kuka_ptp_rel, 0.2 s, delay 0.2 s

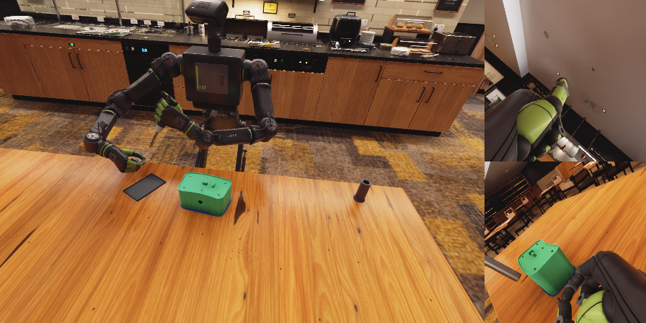R joints 49 44 -51 63 136 -68 -11, 526 -181 121, -44 83 -35, 89 46 -2, 0, tips 18 39 106, 19 51 108, 7 44 68, -10 41 61, -21 40 55. L joints 55 16 -64 82 10 44 132, 435 -117 354, -61 -73 32, -75 38 -54, 0, tips 55 -100 78, 22 -39 74, 5 -35 72, -11 -33 72, -29 -46 78. Torso joints 370. Base. Camera 1303 288 748, -80 -8 -59, -13 99 5

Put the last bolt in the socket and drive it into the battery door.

R: PTP_REL {A1 2.68, A2 0.73, A3 -1.28, A4 3.27, A5 -3.50, A6 0.21, A7 3.13}
R: SET_middle({middle_x 0.0, middle_y 0.0, middle_z -1.3})
R: SET_little({little_x -0.2, little_y 0.6, little_z -1.5})
